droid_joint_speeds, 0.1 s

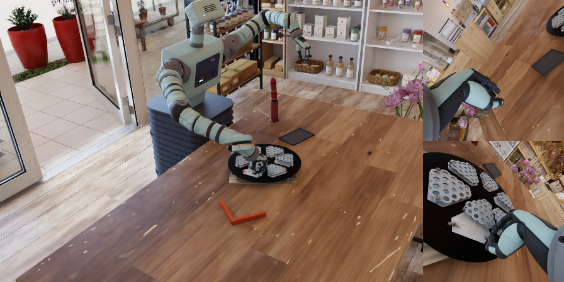R joints 72 59 -67 53 145 -76 -56, 613 -328 41, -1 -3 -100, 30 95 -4, 0, tips 14 32 91, 16 47 91, 6 37 54. L joints 58 105 -28 121 114 -76 55, 469 332 295, 0 0 -100, -98 18 0, 10, tips 13 -27 105, 18 -51 105, 3 -50 105. Torso joints 189. Base. Camera 1396 -1573 1007, -55 68 -48, 80 60 -7

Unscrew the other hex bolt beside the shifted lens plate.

[0.00, 0.00, 0.00, 0.01, 0.00, 0.00, 0.00, 0.98, 0.000, 0.000, 0.000, -0.006, 0.013, 0.000, 0.000, 0.000, 0.000, 0.00, 0.01, 0.00, 0.00, 0.00, 0.01, 0.00, 0.87, 0.000, 0.000, 0.000, 0.000, 0.000, 0.000, 0.000, 0.000, 0.000, 0.000, 0.000, 0.000, 0.00]
